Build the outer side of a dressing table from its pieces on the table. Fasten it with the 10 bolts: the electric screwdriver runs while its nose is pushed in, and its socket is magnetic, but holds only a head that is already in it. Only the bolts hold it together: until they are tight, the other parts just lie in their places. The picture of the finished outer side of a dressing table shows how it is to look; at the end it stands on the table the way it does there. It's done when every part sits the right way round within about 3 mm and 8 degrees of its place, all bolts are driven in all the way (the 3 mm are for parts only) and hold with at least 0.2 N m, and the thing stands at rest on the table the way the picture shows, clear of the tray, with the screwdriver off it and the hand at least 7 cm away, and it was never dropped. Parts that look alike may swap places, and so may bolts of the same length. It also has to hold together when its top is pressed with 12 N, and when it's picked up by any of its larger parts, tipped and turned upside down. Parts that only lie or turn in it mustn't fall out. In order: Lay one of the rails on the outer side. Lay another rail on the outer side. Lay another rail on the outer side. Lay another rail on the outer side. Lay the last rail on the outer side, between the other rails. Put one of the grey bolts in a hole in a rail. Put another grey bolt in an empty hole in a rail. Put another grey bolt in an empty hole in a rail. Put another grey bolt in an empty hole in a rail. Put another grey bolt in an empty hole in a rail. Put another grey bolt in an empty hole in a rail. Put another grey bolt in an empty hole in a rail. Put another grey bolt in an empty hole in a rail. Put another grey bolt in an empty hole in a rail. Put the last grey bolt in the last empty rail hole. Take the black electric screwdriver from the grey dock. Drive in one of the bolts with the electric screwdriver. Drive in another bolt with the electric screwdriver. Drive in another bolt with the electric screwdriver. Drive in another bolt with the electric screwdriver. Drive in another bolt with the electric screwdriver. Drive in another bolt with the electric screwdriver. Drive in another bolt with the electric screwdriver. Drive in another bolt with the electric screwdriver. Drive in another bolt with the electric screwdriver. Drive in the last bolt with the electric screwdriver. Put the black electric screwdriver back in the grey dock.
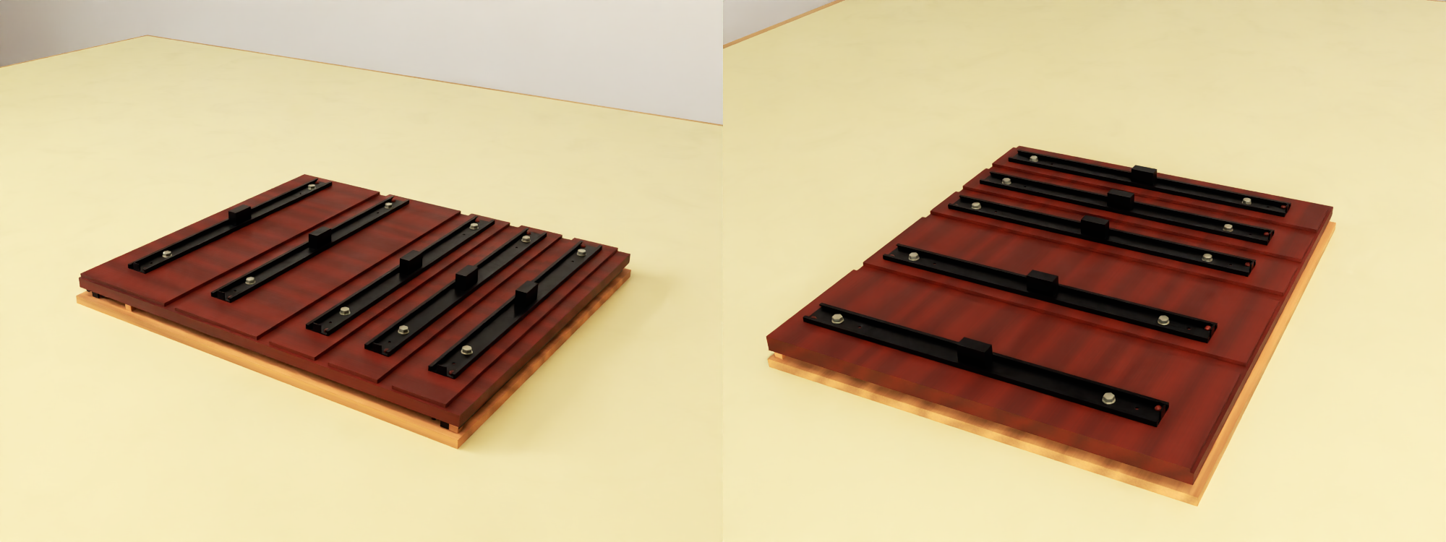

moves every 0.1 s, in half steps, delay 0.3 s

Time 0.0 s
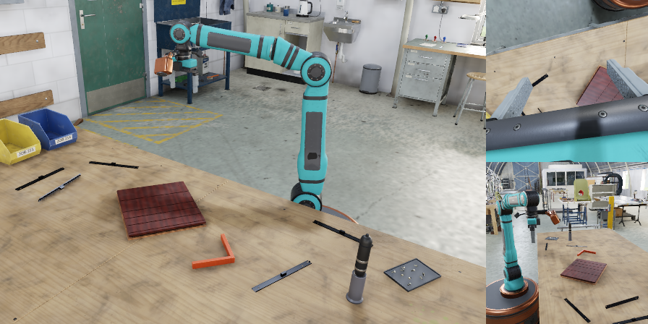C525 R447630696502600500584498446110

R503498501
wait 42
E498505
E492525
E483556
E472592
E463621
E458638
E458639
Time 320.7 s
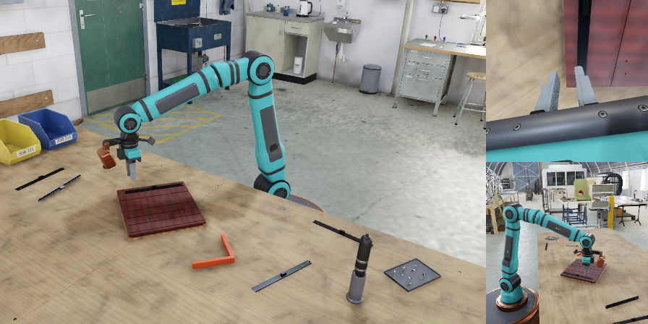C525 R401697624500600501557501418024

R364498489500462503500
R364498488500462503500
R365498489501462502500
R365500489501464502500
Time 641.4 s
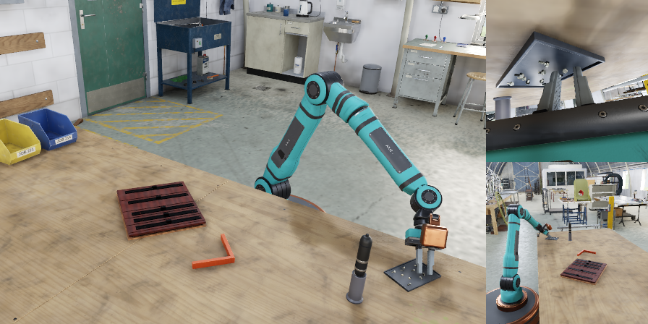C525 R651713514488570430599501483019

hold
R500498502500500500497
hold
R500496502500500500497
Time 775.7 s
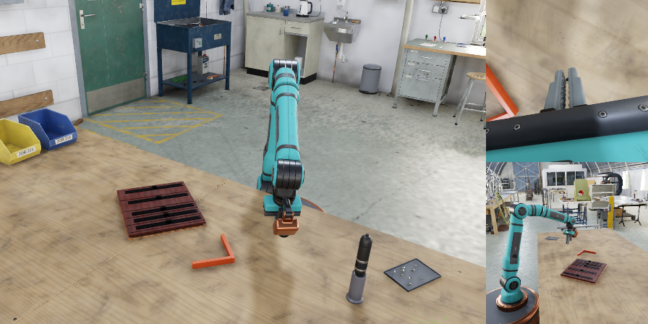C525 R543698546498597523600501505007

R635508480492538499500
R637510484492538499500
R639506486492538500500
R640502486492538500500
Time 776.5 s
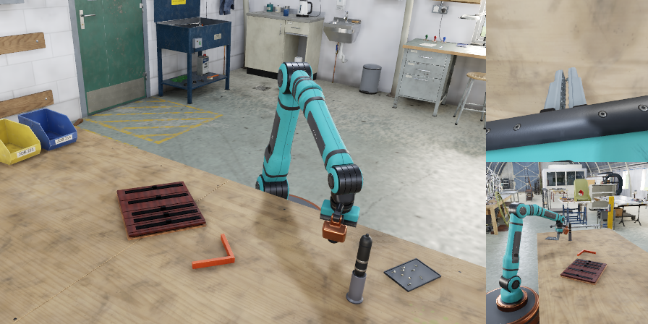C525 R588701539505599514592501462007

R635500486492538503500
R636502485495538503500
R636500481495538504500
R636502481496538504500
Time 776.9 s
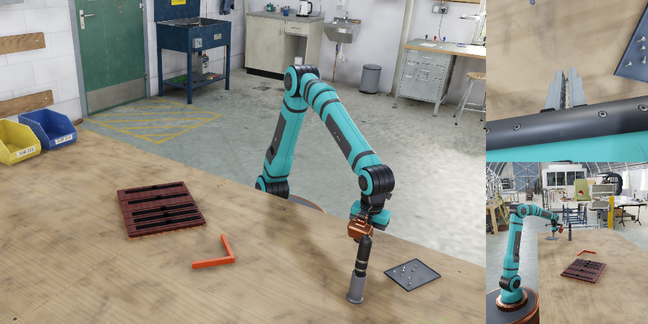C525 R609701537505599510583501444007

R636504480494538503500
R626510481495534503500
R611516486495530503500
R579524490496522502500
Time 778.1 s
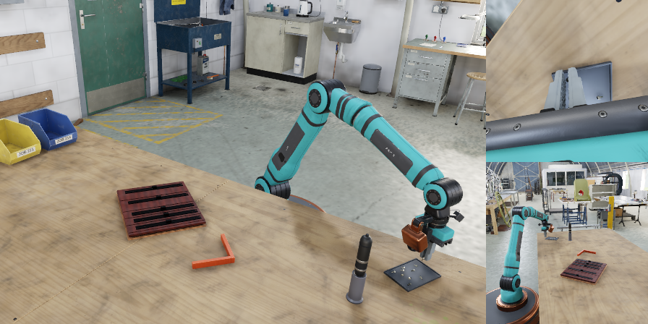C525 R656710530501600501550500413007

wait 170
R500502504499502502500
R499506506496502502500
R500508504
R500508504496500502500
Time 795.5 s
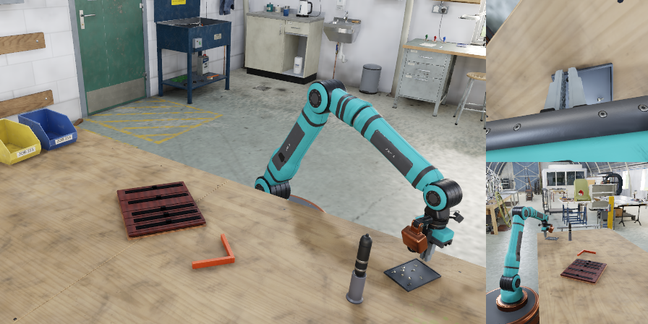C525 R656711530501600501550500413007

R499506502
R499504502
hold
R499498502
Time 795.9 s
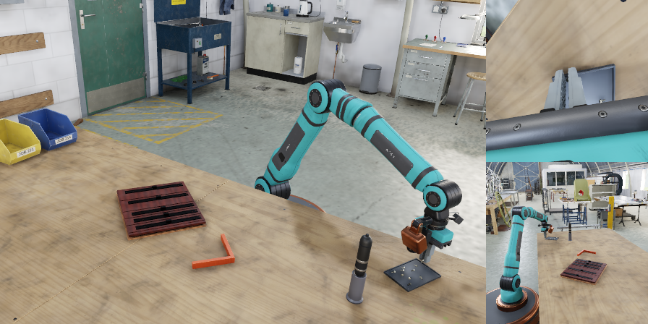C525 R656712531499600499549499413007

hold
R501498503500500500504
hold
hold
hold
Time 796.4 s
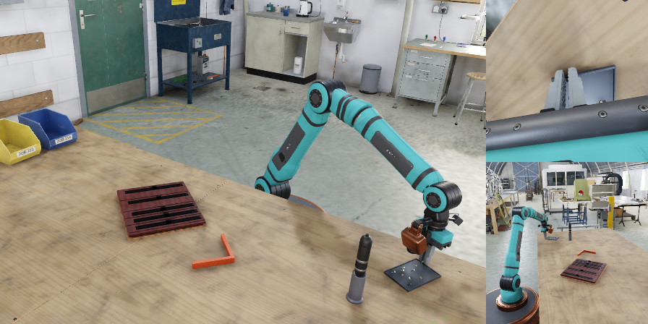C525 R656713531499600499549499413007

R499496502
R497496501496500507500
R497496501492500514500
R497496501486500524500
R497496501482502531504
R497496501478502538500
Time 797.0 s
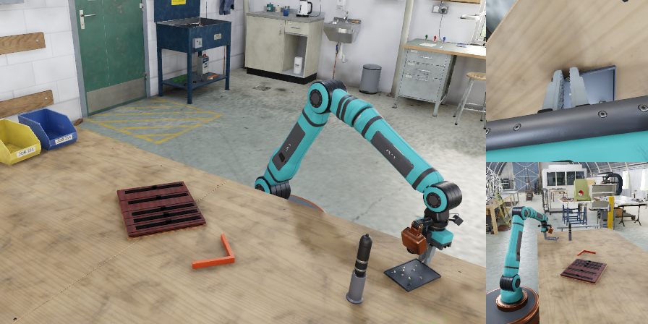C525 R656713531498600498549500413011

R496496500477502540497
R496494500475500541500
R497494498475500541500
R496492500477500542500
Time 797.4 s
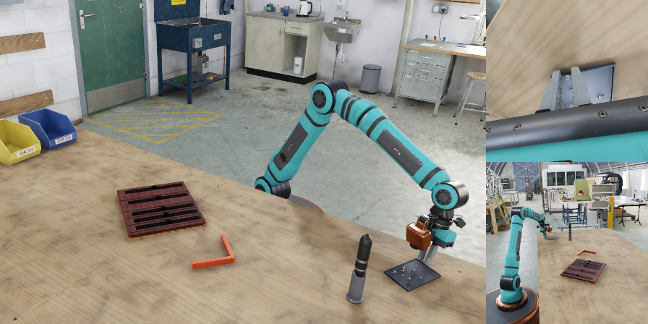C525 R656713530482598490549500413015

R496492500478502540500
R496490500479502537500
R496490500480502532504
R497494501485500526500
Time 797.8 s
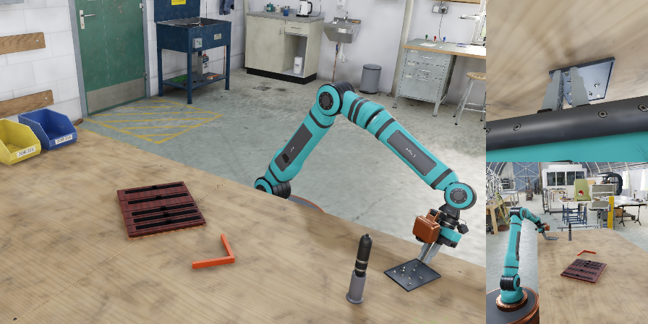C525 R655712530459588476549499413012

R497496501489500519497
R499496502493500512500
hold
R499496502498500503500
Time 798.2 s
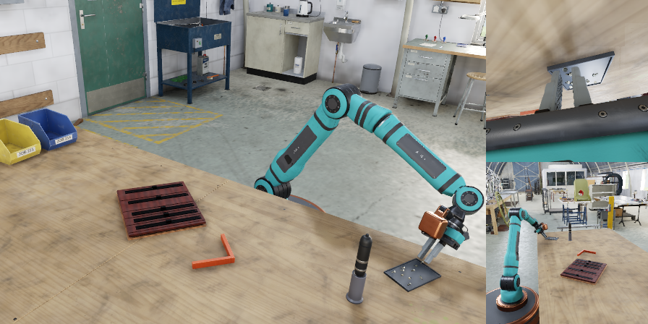C525 R654711529443575467548499412016

R499496502498500504500
hold
hold
hold
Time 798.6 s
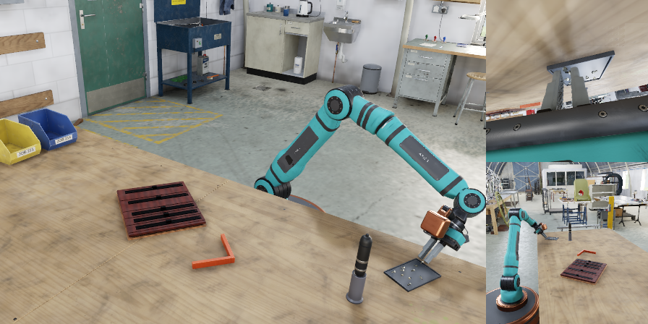C525 R654711529439571465548499412013

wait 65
R496500503501498498500
R496502503503496499503
R495502502
R497500501500496500497
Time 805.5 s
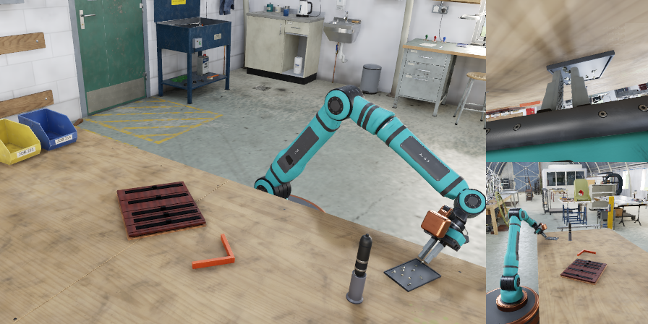C525 R654711529438570465548499412013

hold
hold
hold
hold
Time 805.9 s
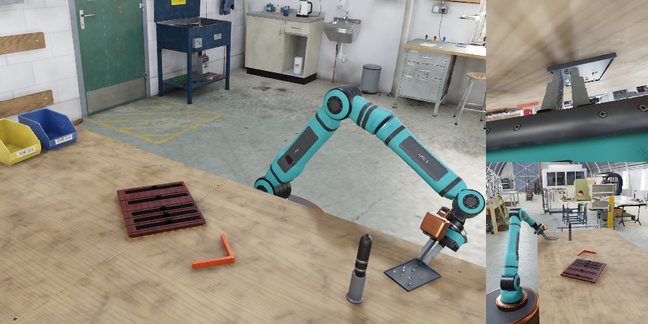C525 R654712529439570464550500414013

R499498502
R499498502500500500503
hold
R499498502500500500497
hold
R499496502500500500497
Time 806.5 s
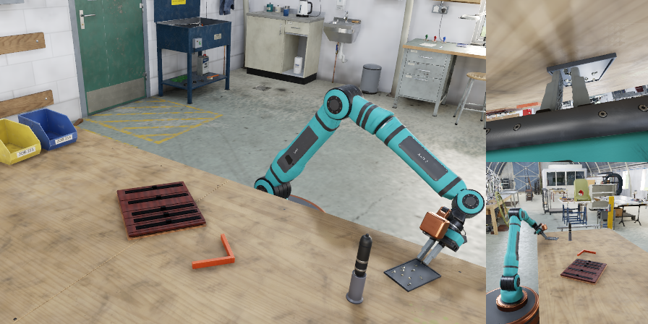C525 R654712529439570464551499414016

hold
R499496502500500500497
hold
hold
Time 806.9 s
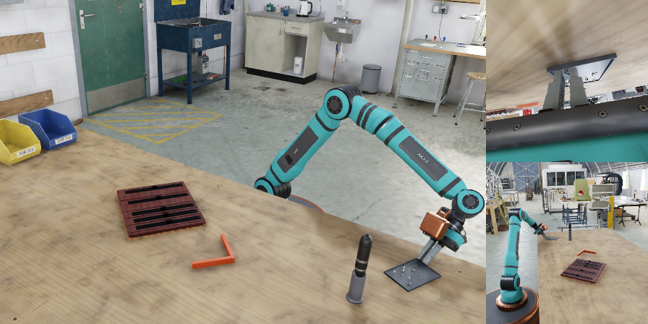C525 R654712529439570464551500414010

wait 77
R501482503
R500458504
R481436505501498498500
R452424507502492497500
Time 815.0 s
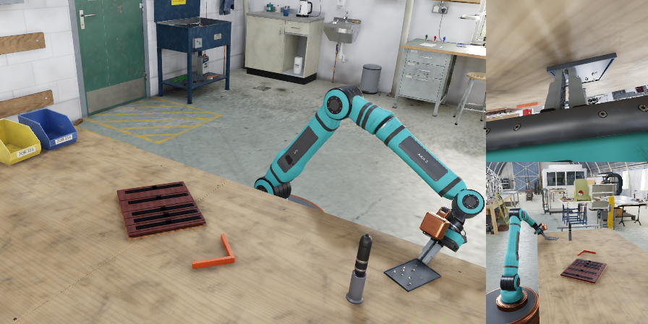C525 R654712529439571464551500414007

R417436507504486493500
R392456509505480491500
R379478511506476490500
R377490513507476490500
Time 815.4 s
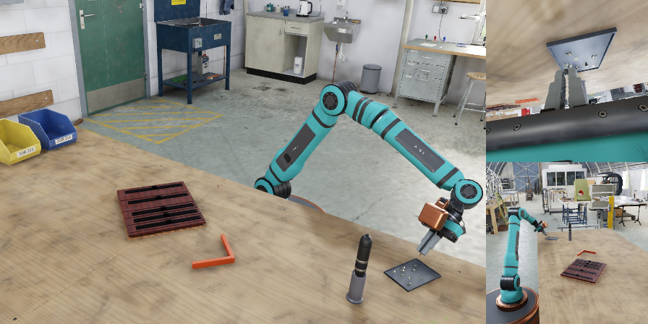C525 R649702529441572463553500415007

R377498516507476490500
R375502516509476492500
R374502516509476492500
R371500517510476492500
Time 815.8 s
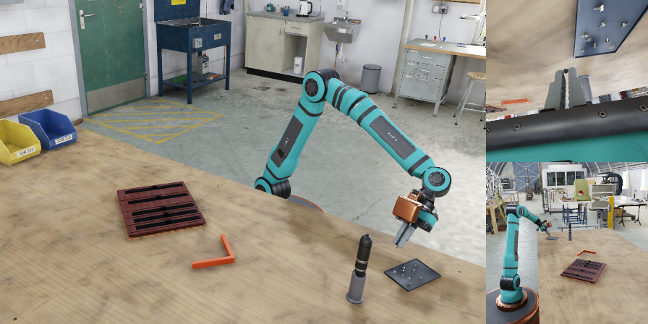C525 R629699531450576459563500423007

R371496520508476491500
R371494521509476492500
R371494520509476492500
R372494517511476494500
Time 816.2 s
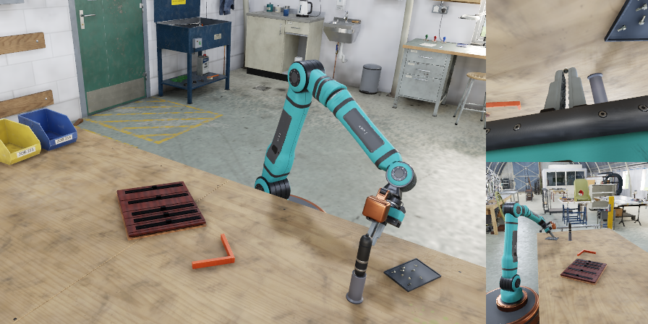C525 R608700533460581458574501433007

R371496518511476494500
R370498520511476495500
R368502521510476493500
R368504521510476494500
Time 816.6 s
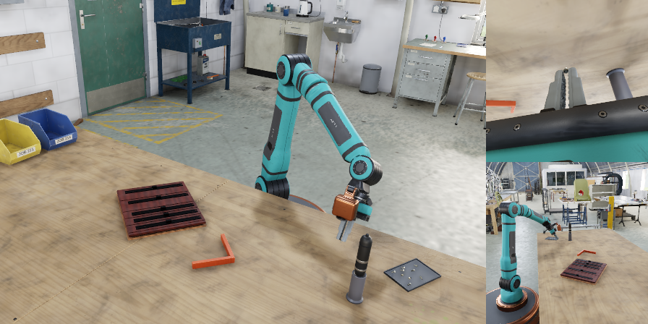C525 R586699536470586458583501444007

R369500519511476496500
R373498519512476496500
R373492521512476497500
R371490519512476497500
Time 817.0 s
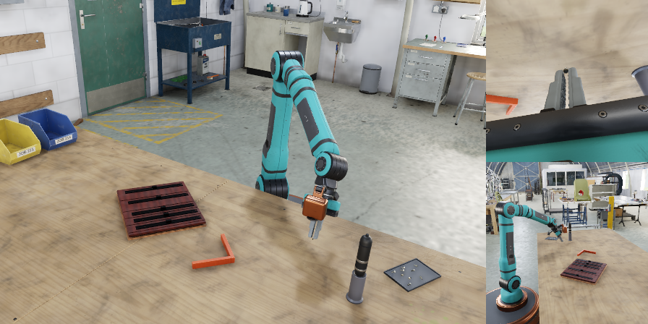C525 R564700539480590461590501457007

R371492520512476498500
R372498519512474498500
R373500520512474499500
R371500522512476499500
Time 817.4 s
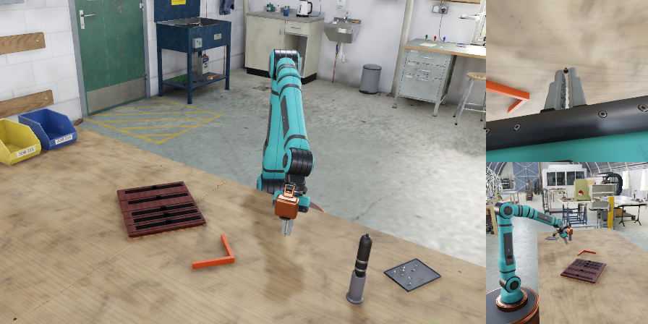C525 R543700542489593465595501470007

R370496523513476502500
R368494526512476502500
R368494523512476500500
R370498522514476501500
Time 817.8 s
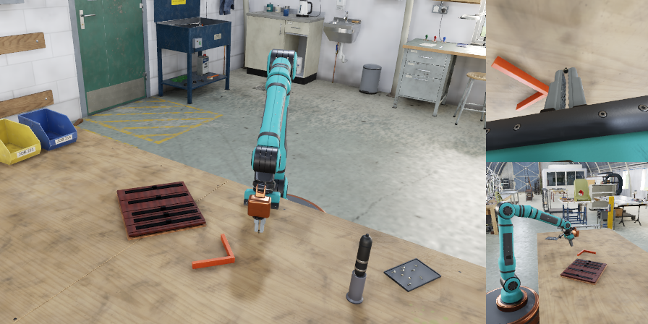C525 R524700545495595470599500483007

R369502519514476501500
R368500519514476502500
R366496520514476502500
R367496523514476503500
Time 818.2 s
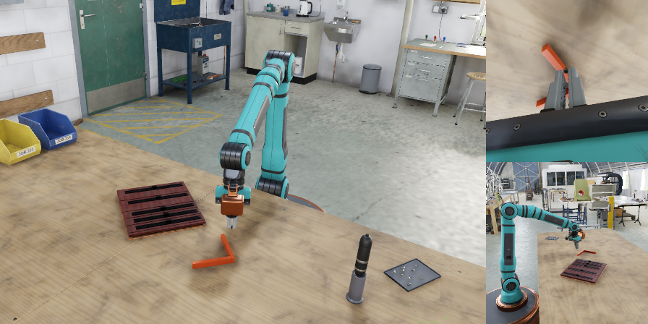C525 R499700549500597478600500500007

R364496522514476505500
R362498521513476506500
R361498518513476506500
R364498516513476505500
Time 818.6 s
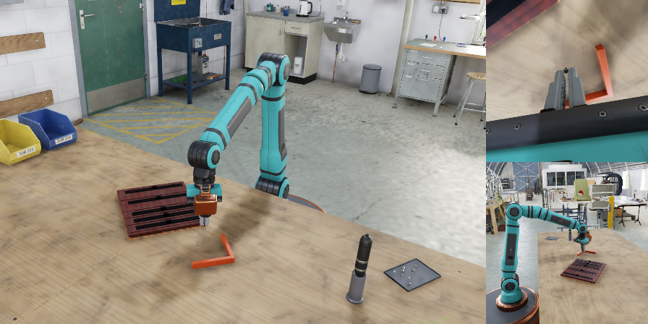C525 R477700552503599485599499514007

R367502514513476505500
R370508514513476506500
R380512515511478506500
R393512515511480506500
